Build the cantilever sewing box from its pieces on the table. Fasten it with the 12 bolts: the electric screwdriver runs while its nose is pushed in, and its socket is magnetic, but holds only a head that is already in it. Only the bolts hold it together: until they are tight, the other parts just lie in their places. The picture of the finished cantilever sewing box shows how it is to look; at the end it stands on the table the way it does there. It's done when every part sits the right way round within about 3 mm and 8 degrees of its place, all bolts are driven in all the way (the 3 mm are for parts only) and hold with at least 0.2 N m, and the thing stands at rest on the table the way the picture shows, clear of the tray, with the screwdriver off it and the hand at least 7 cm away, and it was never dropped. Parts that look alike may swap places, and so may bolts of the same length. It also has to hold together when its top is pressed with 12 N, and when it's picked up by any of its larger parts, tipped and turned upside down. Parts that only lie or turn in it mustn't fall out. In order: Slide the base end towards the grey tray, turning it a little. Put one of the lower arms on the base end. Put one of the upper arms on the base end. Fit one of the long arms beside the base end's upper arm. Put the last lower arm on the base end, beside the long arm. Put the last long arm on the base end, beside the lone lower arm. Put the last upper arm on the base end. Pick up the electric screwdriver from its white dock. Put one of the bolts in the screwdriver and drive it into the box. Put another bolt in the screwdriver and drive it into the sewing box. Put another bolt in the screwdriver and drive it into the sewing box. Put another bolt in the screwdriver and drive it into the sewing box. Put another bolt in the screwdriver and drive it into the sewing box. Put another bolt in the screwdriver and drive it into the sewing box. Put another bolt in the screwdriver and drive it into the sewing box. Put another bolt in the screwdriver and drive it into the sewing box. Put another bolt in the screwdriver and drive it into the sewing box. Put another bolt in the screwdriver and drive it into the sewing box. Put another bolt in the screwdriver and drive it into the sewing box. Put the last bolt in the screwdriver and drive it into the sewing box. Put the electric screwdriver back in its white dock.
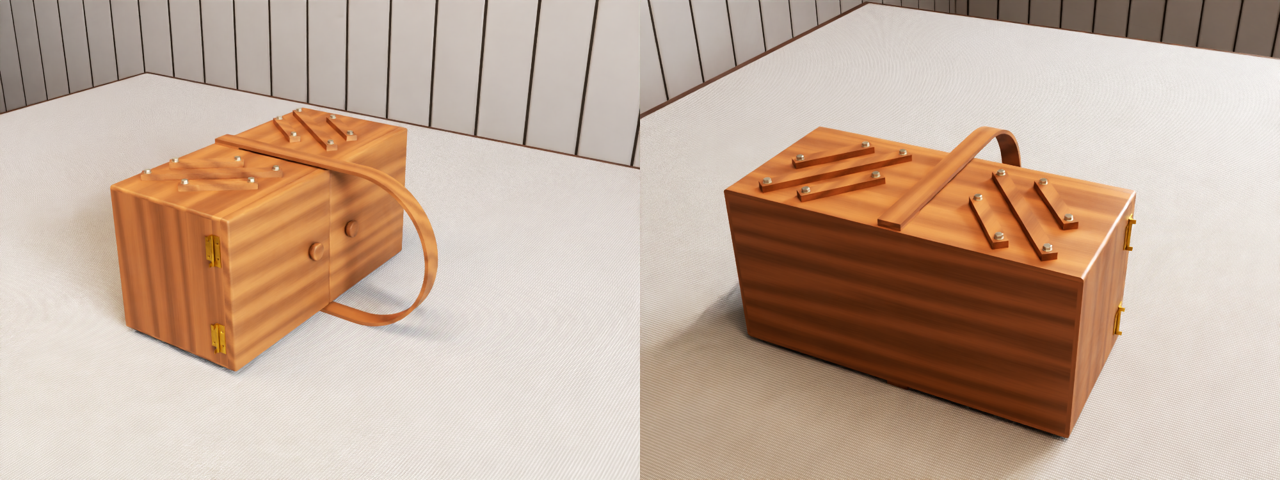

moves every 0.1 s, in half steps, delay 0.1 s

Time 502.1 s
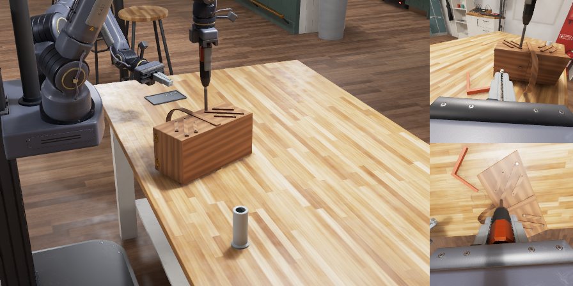C526 R495652695501600500535500406032e440561649 L463684747575518437436500423002e383615822

hold
hold
hold
hold
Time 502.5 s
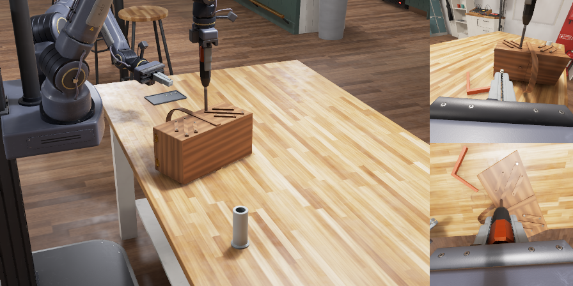C526 R495652695501600500535500406032e440561649 L463684747575518437436500423002e383615822

hold
hold
hold
hold
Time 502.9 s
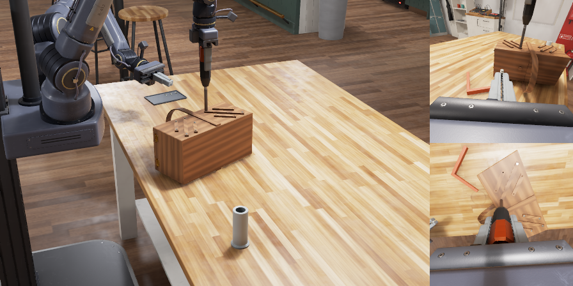C526 R495652695501600500535500406032e440561649 L463684747575518437436500423002e383615822

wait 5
R499502498
R498496496
R498496496501496502500
R496498497500492500500
